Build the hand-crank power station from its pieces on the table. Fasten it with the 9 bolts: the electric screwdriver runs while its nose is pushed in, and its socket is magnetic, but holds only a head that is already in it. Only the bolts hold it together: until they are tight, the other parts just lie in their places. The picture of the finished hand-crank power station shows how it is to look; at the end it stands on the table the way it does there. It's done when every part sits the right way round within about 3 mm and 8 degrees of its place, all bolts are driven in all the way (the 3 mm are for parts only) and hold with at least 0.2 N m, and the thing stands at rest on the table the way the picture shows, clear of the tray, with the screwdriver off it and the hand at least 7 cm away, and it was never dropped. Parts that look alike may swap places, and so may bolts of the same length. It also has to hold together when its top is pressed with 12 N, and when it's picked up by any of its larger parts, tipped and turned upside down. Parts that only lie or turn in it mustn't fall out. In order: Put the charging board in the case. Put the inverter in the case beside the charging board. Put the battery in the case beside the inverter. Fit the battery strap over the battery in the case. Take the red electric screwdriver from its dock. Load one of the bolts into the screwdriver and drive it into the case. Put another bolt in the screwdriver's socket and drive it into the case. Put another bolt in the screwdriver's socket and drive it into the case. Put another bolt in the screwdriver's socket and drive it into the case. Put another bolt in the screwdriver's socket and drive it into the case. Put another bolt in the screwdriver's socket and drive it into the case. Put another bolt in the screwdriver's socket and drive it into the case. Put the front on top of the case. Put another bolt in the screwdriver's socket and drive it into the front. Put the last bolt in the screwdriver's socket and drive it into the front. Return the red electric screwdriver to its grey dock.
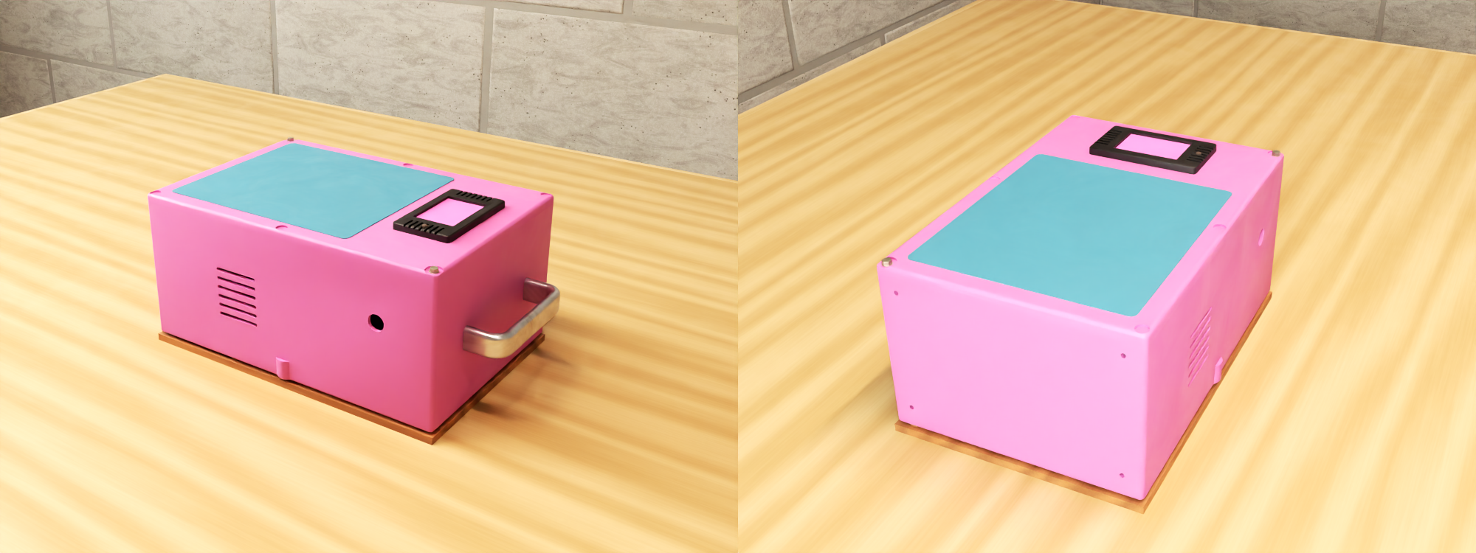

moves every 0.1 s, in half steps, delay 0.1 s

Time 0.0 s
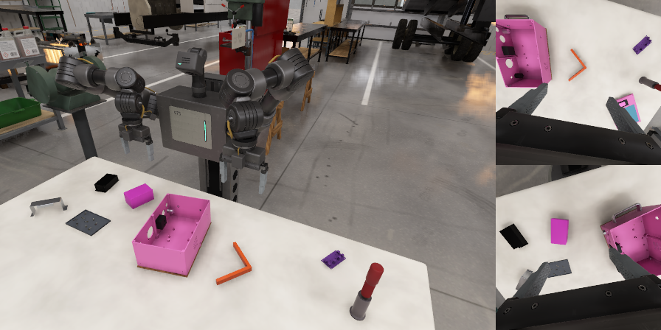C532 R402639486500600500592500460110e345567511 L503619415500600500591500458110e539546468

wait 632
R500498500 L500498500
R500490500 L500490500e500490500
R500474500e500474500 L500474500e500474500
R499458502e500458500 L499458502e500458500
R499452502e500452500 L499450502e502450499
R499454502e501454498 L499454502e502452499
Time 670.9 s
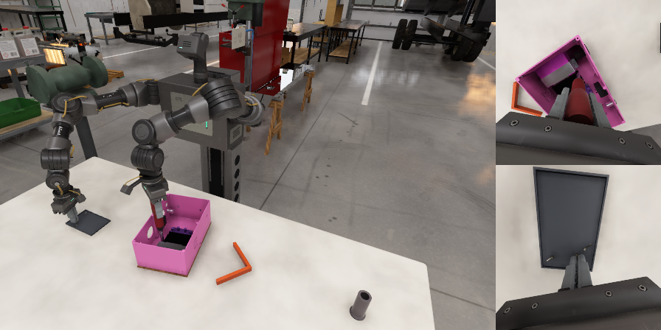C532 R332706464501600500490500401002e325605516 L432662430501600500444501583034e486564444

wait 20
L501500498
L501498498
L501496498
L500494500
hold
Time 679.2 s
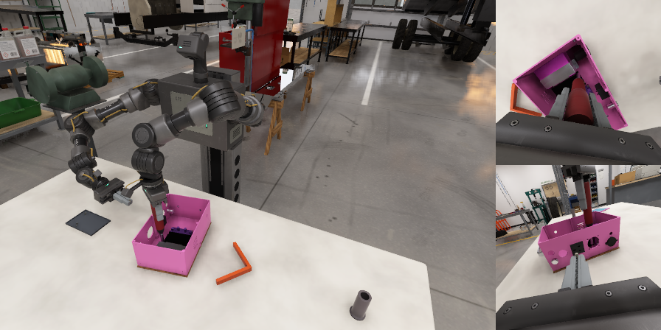C532 R395677461588520457457499410002e312640548 L432664429501600499444501583034e486565443

R502496499
hold
L502506501
hold
hold
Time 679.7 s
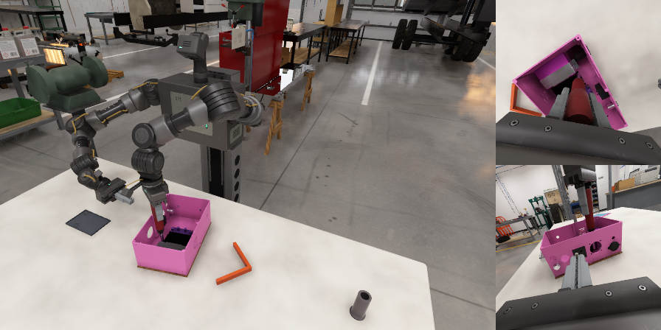C532 R397676461589516457457500410002e313641548 L432665429501600499444501583034e486565443

L500508500
hold
hold
hold
hold
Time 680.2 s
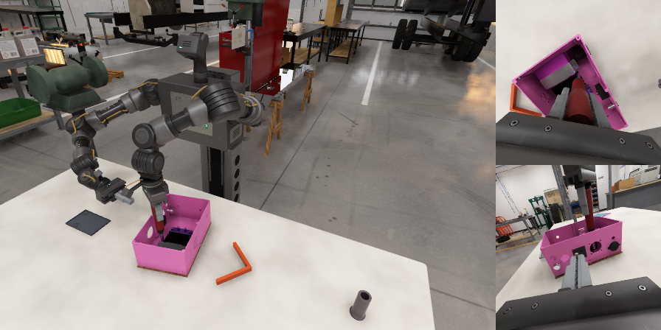C532 R397676461589516457457500410002e313641548 L432665429502600499444502583034e486566443

hold
hold
hold
hold
hold
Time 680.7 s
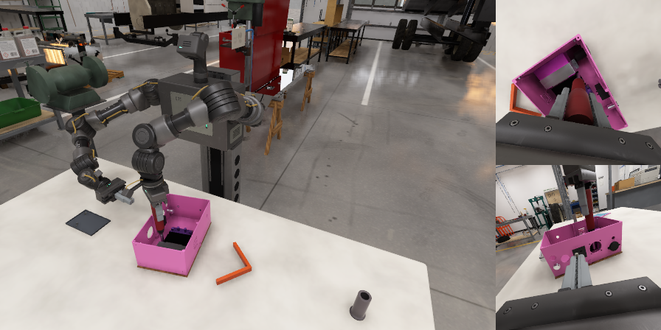C532 R397676461589516457457500410002e313641548 L432665429501600499444501583034e486566443

hold
hold
hold
hold
hold
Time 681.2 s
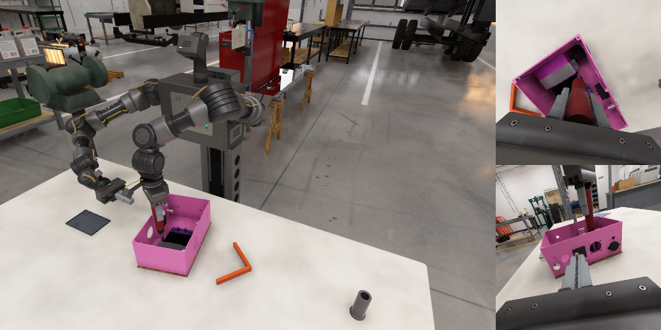C532 R397676461589516457457500410002e313641548 L432665429501600499444501583034e486566443

L500506500
L500508500
hold
hold
hold
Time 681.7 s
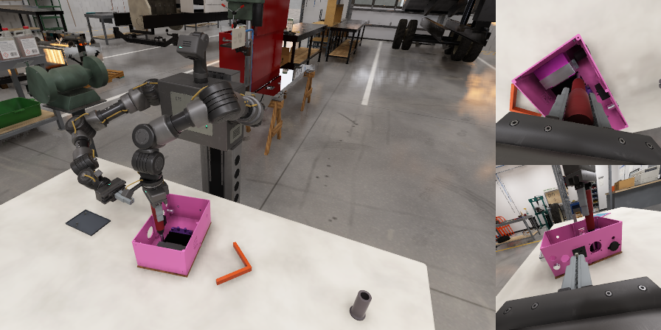C532 R397676461589516457457500410002e313641548 L432665429501600499444502583034e485566443

hold
hold
L502506501
hold
L502508501
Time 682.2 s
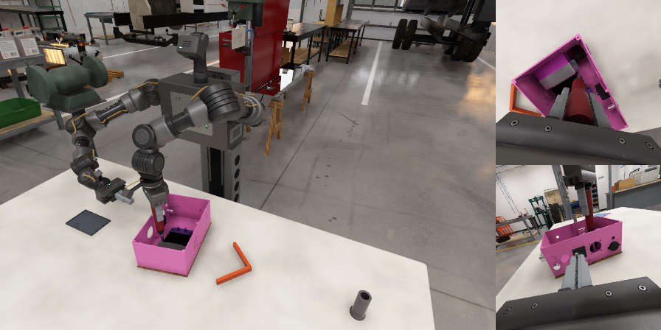C532 R397676461589516457457500410002e313641548 L432665429501600499444501583034e486566443

hold
hold
hold
hold
hold
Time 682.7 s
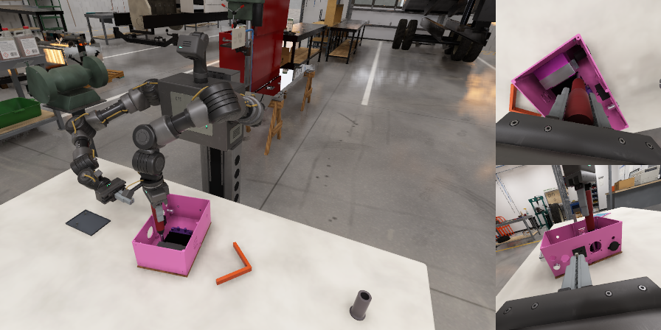C532 R397676461589516457457500410002e313641548 L432666429501600499444501583034e486566443

hold
hold
L500506500
hold
hold
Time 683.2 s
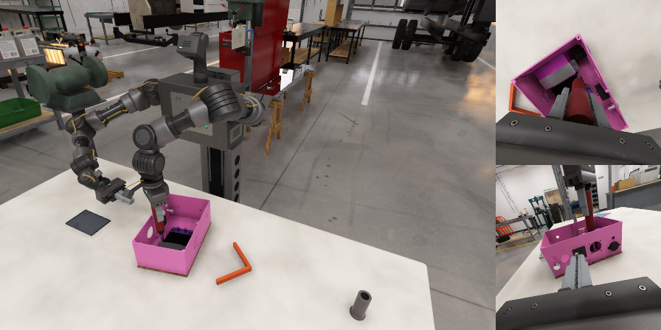C532 R397676461589516457457500410002e313641548 L432666429501600499444501583034e486566443

hold
hold
hold
hold
hold
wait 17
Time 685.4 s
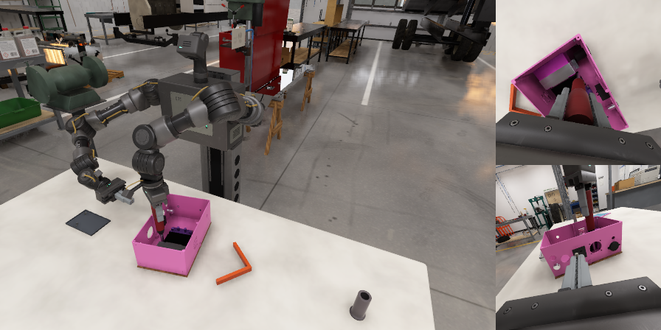C532 R397676461589516457457500410002e313641548 L432666429501600499444501583034e486566443

hold
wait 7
L500504500
L500500500
L500492500
L499482502
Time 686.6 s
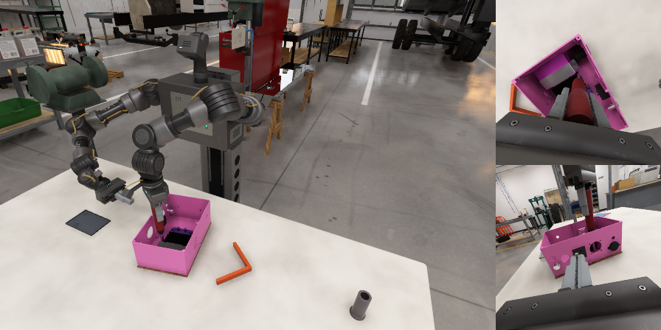C532 R397676461589516457457500410002e313641548 L432665429501600499444501583034e486566443

L499466502
L499444504
L499428504
L499418504
L499410504
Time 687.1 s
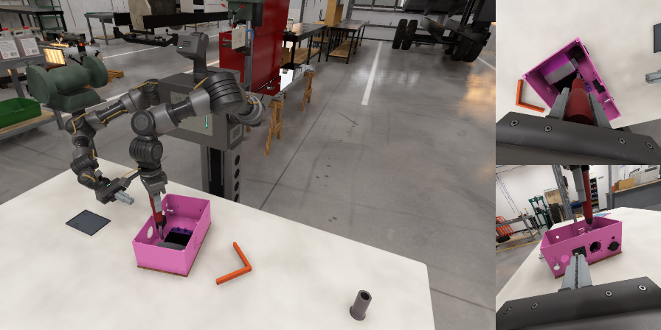C532 R397676461589516457457500410002e313641548 L432653430501600499444501583034e487560446

L498408506500496500500
L493414510500488500500
L483428516500472500500
L468448524499448502500e478478525
L457470534499430502500
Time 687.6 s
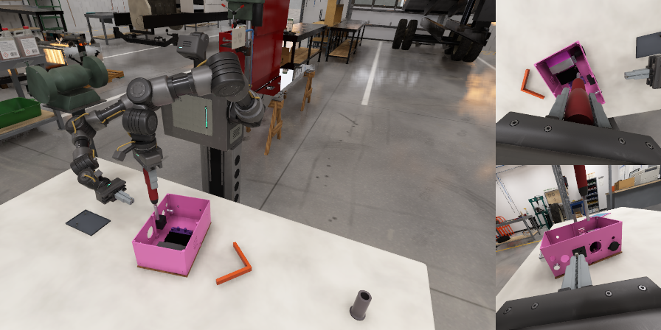C532 R397676461589516457457500410002e313641548 L430632432501600500432501574034e488548453

L449482542500416500500
L445488547500406500500e449500519
L442490552500398500500e449496525
L441488556499396502500e450494530
L441490556499396502500e450496532
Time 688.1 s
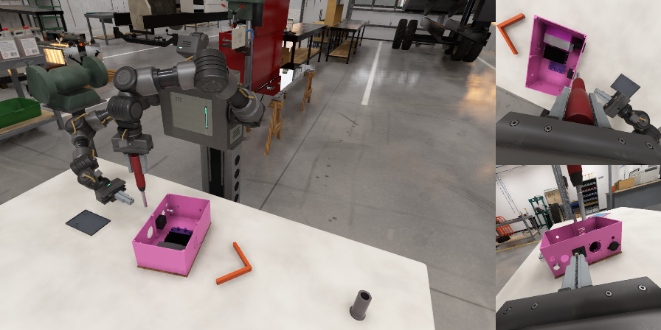C532 R397676461589516457457500410002e312641548 L416628444501600500400501501034e477547458

L441492554499394502500e448500531
L440494552500394500500e447500535
L442494550502396501500e447504533
L450496546499408502500e455504533
L460500539499426502500
